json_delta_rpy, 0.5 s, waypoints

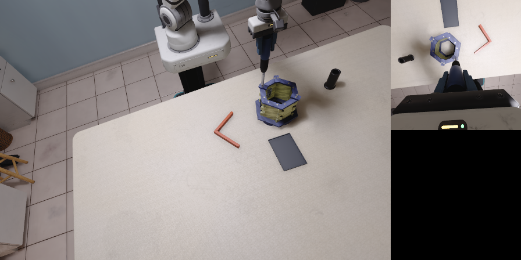R 450 251 338, 4 0 -100, 1 -100 0, 34. Base. Camera 1062 -42 937, -53 -2 -85, 23 96 -17

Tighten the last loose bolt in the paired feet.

{"arm": {"position": {"x": -0.8, "y": 0.0, "z": -4.7}, "rotation": {"roll": 0.0, "pitch": 0.0, "yaw": -0.1}, "grip": 0.18}}
